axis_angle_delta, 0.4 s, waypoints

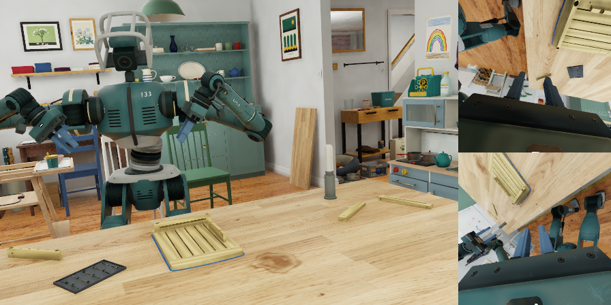R 375 -173 293, 1 65 -76, -28 -73 -62, 18. L 375 174 292, 0 -57 -82, 99 9 -6, 38. Base. Camera 1712 159 447, -98 12 -16, 14 99 -8

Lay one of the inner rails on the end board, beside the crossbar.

right position: 0.0 0.1 0.0; rotation: -0.95 0.19 0.23 0.1
left position: 0.0 0.1 0.0; rotation: -0.75 -0.58 0.33 0.2
base: 0.3 -0.6 -2.9
